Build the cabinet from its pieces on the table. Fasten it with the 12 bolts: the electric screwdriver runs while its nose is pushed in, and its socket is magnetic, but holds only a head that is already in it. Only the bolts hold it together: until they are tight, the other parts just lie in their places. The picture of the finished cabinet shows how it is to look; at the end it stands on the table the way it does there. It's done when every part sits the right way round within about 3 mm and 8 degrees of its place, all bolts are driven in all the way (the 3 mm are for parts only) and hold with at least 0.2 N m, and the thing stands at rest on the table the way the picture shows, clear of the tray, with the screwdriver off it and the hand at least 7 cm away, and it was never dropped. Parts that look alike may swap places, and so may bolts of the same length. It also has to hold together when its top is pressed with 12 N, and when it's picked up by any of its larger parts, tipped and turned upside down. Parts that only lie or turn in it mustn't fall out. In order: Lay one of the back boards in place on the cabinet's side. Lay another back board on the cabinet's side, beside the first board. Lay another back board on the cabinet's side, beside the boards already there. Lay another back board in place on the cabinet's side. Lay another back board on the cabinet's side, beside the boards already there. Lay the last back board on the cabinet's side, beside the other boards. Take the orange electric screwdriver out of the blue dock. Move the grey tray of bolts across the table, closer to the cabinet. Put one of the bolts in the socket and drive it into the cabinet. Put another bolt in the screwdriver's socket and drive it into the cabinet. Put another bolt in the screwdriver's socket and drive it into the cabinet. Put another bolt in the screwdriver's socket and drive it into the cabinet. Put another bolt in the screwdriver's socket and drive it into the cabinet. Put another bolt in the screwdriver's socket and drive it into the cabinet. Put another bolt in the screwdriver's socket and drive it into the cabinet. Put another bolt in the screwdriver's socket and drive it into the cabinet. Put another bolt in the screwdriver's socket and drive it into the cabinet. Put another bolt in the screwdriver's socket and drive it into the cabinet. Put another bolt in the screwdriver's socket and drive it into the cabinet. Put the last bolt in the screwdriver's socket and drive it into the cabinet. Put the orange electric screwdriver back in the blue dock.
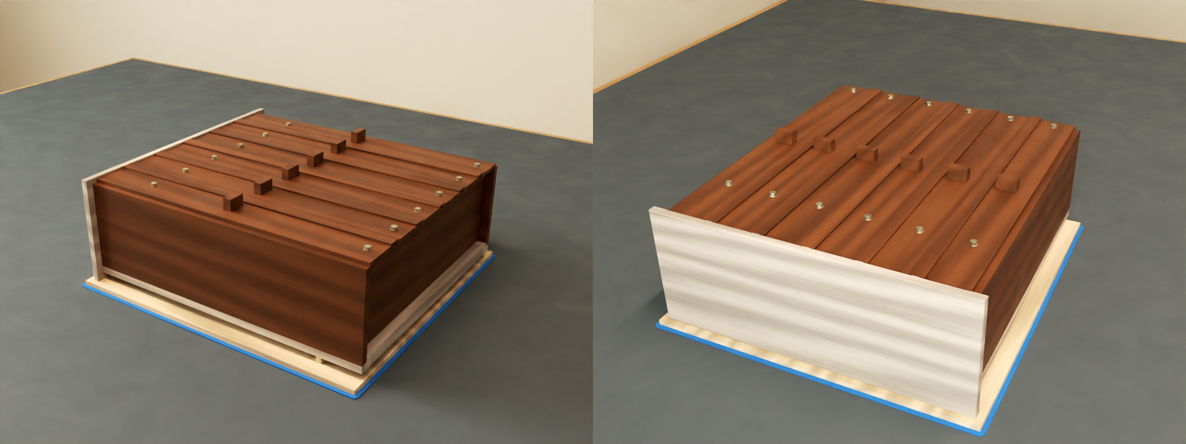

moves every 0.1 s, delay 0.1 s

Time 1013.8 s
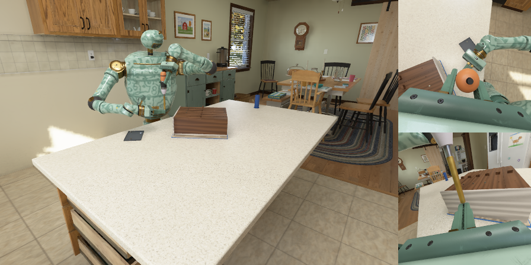C521 R446593590593514534535500406002e332584605 L445549588466585460425501566035e519531647

R502493501
R501495501
R500496501
hold
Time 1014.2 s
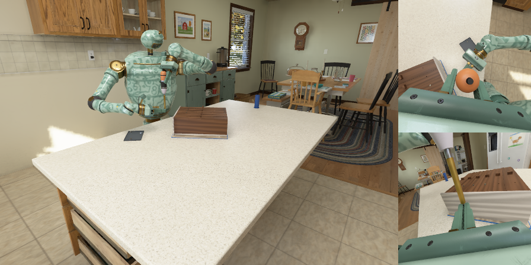C521 R446592590593515534535500406002e332583605 L445549588466585460425501566035e519531647

R500497502
R500499501
R499501501
R499502501
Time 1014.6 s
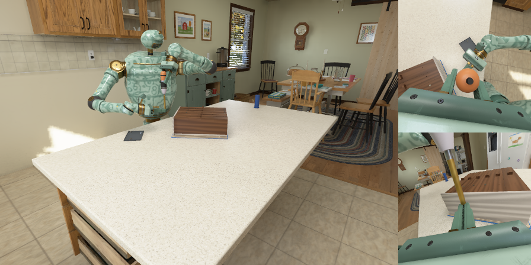C521 R446592590593514534535500406002e332584605 L445549588466585460425501566035e519531647

R499502500
hold
hold
hold
